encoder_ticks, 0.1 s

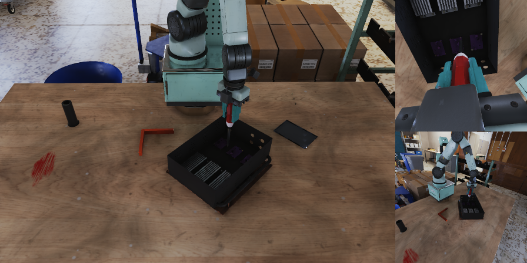R joints -36 25 -15 126 12 30 56, 345 120 210, 0 -1 -100, -69 -73 0, 27. Camera 1176 1 897, -74 1 -67, 1 100 0
1639,2335,1882,3484,2187,2389,2682,27

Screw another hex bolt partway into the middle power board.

1652,2370,1899,3489,2204,2348,2667,0
